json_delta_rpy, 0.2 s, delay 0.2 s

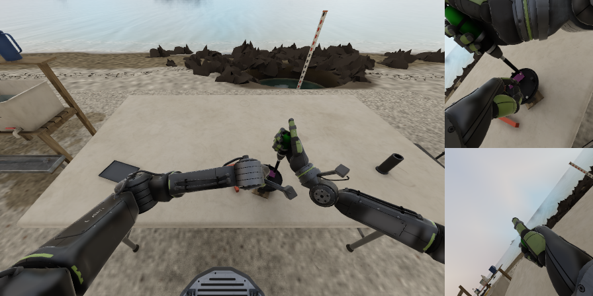R 483 -152 258, 32 92 21, 91 -36 21, 0, tips 67 95 80, 22 47 83, 5 36 71, -11 35 70, -28 43 74. L 407 -128 86, 0 1 -100, -87 50 1, 0, tips 32 -77 94, 29 -110 121, 6 -40 64, -10 -38 59, -22 -38 55. Base. Head 0 45. Camera 104 -2 591, 71 0 -71, 0 -100 0

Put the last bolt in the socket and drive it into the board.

{"right": {"position": {"x": 0.1, "y": -0.2, "z": -1.8}}, "left": {"grip": 0.01}}
